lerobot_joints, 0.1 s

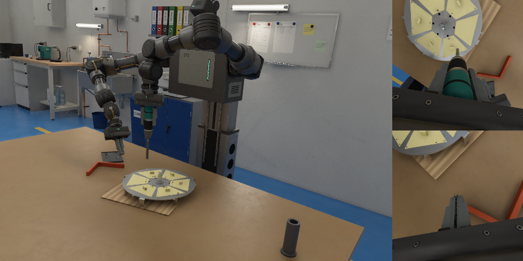R joints 72 46 -112 112 -25 -13 -113, 452 -157 838, 17 56 -81, 95 -30 -1, 2. L joints 110 6 -112 103 -66 15 39, 481 47 1031, 0 0 -100, 54 -84 0, 36. Torso joints 790. Base. Camera 1362 953 1353, -77 -58 -26, -61 79 7
{"right_j1.pos": 72.5, "right_j2.pos": 46.3, "right_j3.pos": -112.1, "right_j4.pos": 111.9, "right_j5.pos": -24.7, "right_j6.pos": -12.6, "right_j7.pos": -112.6, "right_grip.pos": 1, "left_j1.pos": 110.3, "left_j2.pos": 5.5, "left_j3.pos": -112.0, "left_j4.pos": 102.8, "left_j5.pos": -66.2, "left_j6.pos": 15.4, "left_j7.pos": 39.2, "left_grip.pos": 32, "t1.pos": 790.2, "forward.pos": 0.0, "left.pos": 0.0, "turn_left.pos": 0.0}

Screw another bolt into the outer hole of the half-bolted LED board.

{"right_j1.pos": 61.0, "right_j2.pos": 47.4, "right_j3.pos": -107.0, "right_j4.pos": 106.0, "right_j5.pos": -3.3, "right_j6.pos": -1.1, "right_j7.pos": -123.5, "right_grip.pos": 0, "left_j1.pos": 111.6, "left_j2.pos": -0.8, "left_j3.pos": -112.2, "left_j4.pos": 95.5, "left_j5.pos": -65.6, "left_j6.pos": 19.4, "left_j7.pos": 27.0, "left_grip.pos": 0, "t1.pos": 789.7, "forward.pos": 0.0, "left.pos": 0.0, "turn_left.pos": 0.0}
